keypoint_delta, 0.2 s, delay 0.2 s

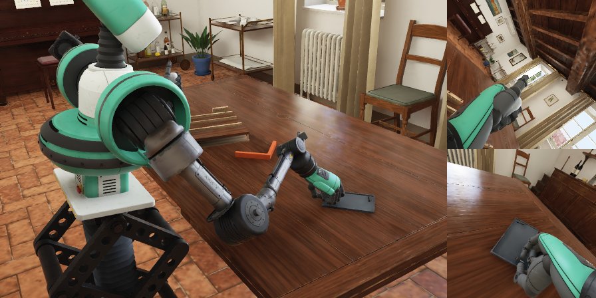R 278 696 1129, 5 97 24, 96 2 -29, 2, tips 18 34 106, 18 60 108, 6 44 74, -10 40 66, -22 39 60. L -161 431 1645, 91 -25 33, 36 10 -93, 0, tips 69 -94 79, 21 -34 76, 5 -28 65, -11 -27 61, -27 -31 67. Base. Camera 706, -2 41 91, 100 4 0

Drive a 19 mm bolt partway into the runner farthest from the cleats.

R500500500496500501504501499t500500500i499500500m500500500r500500500l501500500 L499507500501501500501501500t496498502i500500494m500497495r500499496l500499496 B500500500
